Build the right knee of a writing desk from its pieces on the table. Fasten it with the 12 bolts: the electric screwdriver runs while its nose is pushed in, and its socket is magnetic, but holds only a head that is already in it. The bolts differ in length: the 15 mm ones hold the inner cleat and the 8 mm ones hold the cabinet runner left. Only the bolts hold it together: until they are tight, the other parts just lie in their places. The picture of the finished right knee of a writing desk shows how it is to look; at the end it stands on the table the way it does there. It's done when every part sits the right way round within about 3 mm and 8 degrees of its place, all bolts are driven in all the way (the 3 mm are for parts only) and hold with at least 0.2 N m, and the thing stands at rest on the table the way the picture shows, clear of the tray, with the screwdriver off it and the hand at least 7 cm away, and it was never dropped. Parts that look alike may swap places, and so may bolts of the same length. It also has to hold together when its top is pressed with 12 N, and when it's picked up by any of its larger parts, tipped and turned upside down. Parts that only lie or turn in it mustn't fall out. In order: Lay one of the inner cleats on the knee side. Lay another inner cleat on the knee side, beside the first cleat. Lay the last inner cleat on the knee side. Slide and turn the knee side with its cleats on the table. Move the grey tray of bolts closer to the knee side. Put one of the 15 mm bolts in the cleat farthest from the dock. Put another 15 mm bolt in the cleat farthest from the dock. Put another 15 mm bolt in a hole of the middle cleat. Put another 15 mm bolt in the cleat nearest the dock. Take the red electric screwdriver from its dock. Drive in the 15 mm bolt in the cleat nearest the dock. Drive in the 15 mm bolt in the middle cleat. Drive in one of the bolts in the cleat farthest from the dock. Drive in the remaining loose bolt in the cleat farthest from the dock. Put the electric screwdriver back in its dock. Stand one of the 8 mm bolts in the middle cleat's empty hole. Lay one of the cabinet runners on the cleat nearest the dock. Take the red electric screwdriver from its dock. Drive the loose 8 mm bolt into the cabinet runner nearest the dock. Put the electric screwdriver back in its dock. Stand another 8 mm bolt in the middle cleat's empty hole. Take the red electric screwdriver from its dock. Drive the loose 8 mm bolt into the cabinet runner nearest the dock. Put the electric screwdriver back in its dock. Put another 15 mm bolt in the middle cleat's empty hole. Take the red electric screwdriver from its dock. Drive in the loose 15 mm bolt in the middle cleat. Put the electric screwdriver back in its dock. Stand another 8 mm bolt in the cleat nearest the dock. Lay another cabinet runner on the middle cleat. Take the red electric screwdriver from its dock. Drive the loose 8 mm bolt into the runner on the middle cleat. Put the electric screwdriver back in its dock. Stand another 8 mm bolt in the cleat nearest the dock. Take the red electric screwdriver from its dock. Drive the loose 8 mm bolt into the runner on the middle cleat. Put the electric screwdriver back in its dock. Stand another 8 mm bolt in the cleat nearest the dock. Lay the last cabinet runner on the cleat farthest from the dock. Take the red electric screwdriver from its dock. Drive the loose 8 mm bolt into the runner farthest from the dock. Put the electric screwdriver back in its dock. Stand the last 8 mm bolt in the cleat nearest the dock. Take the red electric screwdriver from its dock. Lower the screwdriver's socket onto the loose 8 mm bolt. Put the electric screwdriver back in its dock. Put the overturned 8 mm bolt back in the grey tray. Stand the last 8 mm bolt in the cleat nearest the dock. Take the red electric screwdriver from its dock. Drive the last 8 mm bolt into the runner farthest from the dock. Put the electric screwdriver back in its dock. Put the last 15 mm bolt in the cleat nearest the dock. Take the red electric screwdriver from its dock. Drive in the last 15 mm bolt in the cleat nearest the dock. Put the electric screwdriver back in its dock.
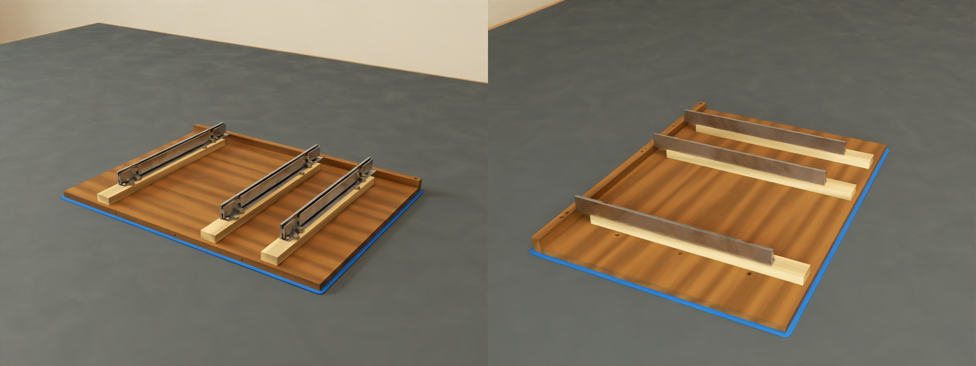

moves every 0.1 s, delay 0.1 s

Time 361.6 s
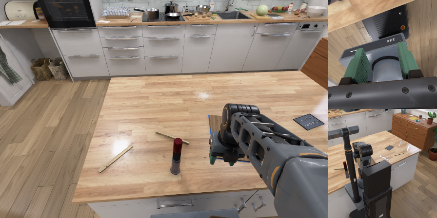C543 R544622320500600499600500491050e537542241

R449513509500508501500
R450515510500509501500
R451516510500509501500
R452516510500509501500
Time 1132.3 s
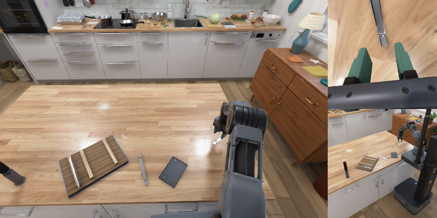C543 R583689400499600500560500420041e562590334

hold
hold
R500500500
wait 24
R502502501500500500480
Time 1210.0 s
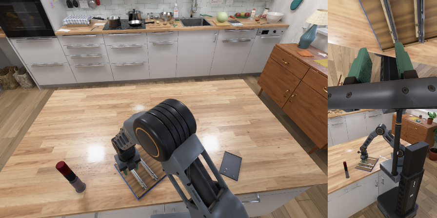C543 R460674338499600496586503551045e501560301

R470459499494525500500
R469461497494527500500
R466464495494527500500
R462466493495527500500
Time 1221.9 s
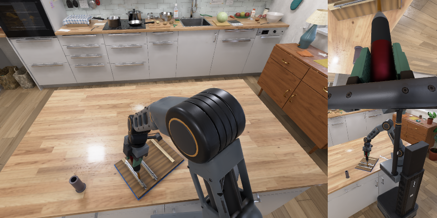C543 R468654336480597483566500425034e516549294

R497504497
R499505498
R500505499
R501504500
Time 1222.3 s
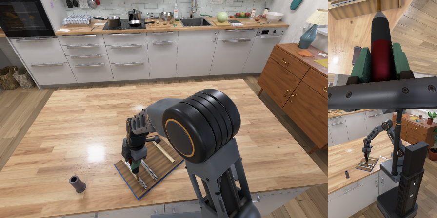C543 R467656335480597483566500425034e515549295

R501503500
hold
hold
hold
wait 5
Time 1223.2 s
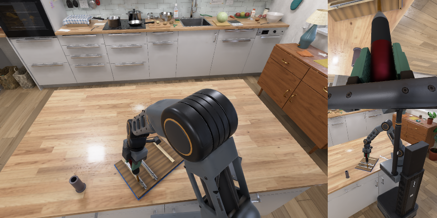C543 R467657335480597483566500425034e514550296

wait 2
R500499500
hold
R500500500
R500500500
R500500500
hold
R500500499
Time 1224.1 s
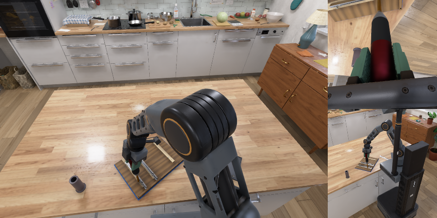C543 R467658335480597483566500425034e514550296

R500501499
hold
hold
R500499501
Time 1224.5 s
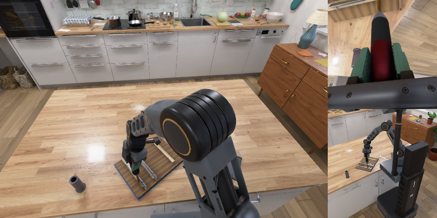C543 R467658335481597483566500425034e514550296

R500499501
hold
hold
hold
hold
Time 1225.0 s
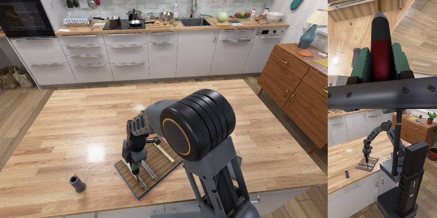C543 R467658335480597483566500425034e514551296

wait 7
R501497500
R501492499
R501485499
R501479500
R507481504
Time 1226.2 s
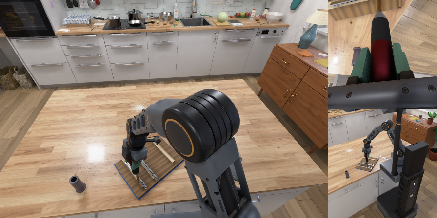C543 R467655335480597483566500425034e515549295

R520488509
R530494513
R535498516
R530503514
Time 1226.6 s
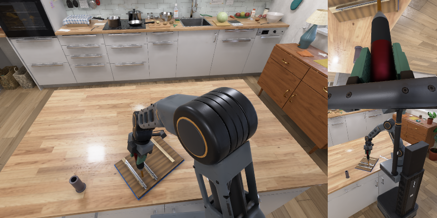C543 R473650337480596483566500425034e520547293

R518508509
R508510504
R503509501
R501505500
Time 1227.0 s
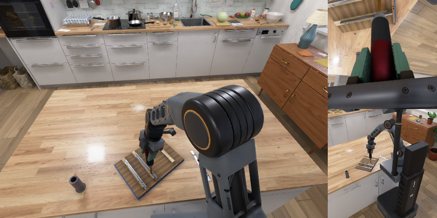C543 R483653342480596483566500425034e522548296

hold
hold
hold
hold
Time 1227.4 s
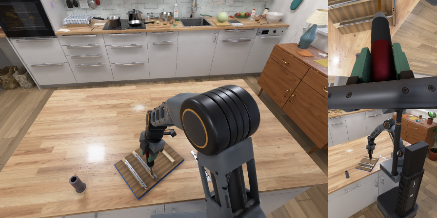C543 R484655342480596483566500425034e522548297

hold
hold
hold
hold
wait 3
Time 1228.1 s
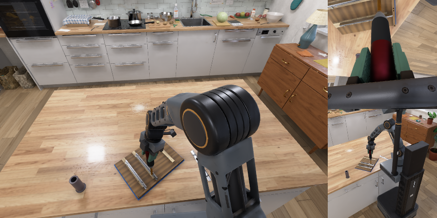C543 R484655342480596483566500425034e522548297

hold
hold
hold
hold
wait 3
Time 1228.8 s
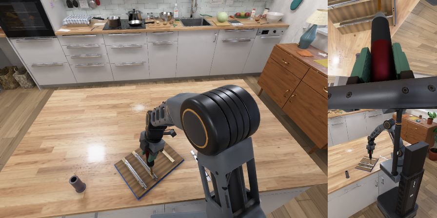C543 R484655342480596483566500425034e522548297

hold
hold
hold
hold
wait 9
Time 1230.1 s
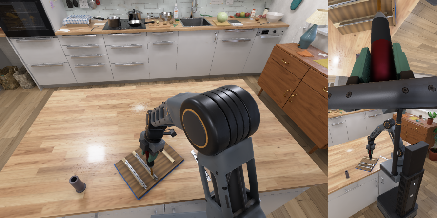C543 R484655342480596483566500425034e522548297

R501499500
R501500499
R501501499
R500501500
R500501501
R501501501
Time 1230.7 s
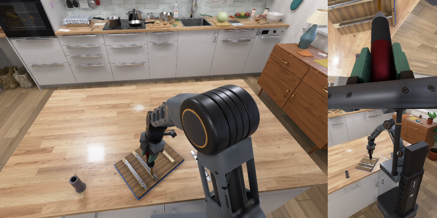C543 R484655342480597483566500425034e522548297

hold
R501500500
hold
R501500500
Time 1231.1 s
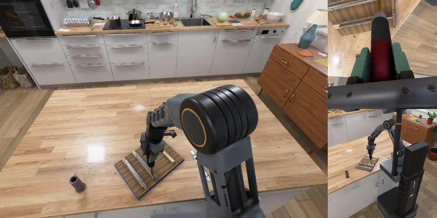C543 R484656343480597483566500425034e522549298

hold
R500500499
hold
hold
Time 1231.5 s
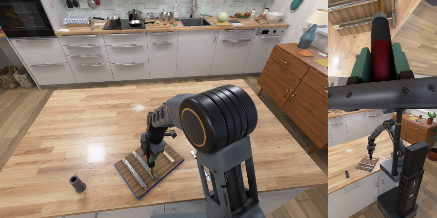C543 R484657342480596483566500425034e522549298

hold
R501500500
hold
R500500501
hold
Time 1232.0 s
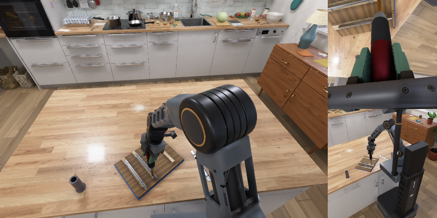C543 R484657342480596483566500425034e522549298

R500499500
hold
R500500499
hold
R500500500
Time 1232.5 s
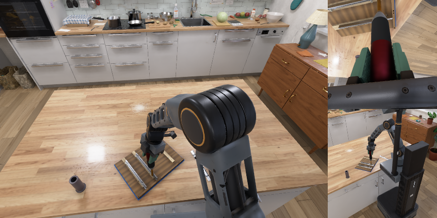C543 R484657342480597483566500425034e521549298

R500499500
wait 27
R500500500
R500501500
R500502500
R500503500
hold
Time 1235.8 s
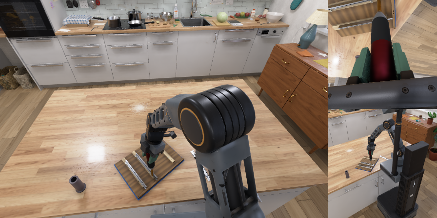C543 R484658343480597483566500425034e521549298

R500503500
hold
R500503499
hold
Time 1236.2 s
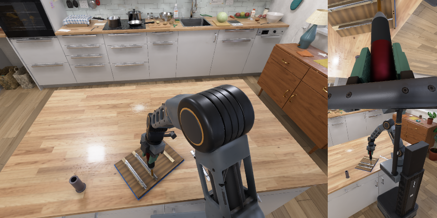C543 R484658343480597483566500425034e521549299

R500503500
hold
hold
hold
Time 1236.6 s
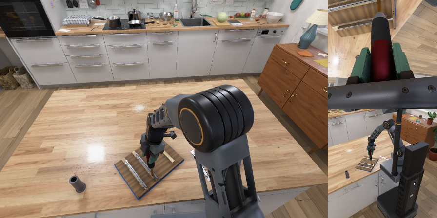C543 R484658343480596483566500425034e521549299

R500503500
hold
hold
hold
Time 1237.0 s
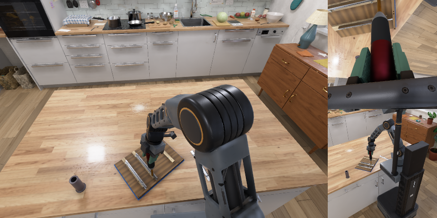C543 R484658343480596483566500425034e521550299

hold
R500503500
hold
R500503500
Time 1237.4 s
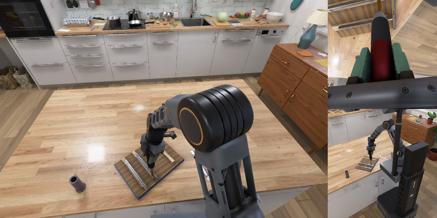C543 R484658343480596483566500425034e521550299

hold
hold
hold
R500503499
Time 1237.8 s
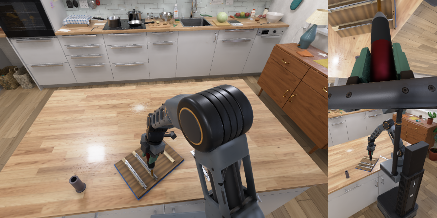C543 R484659343480596483566500425034e521550299

hold
R499503500
hold
hold
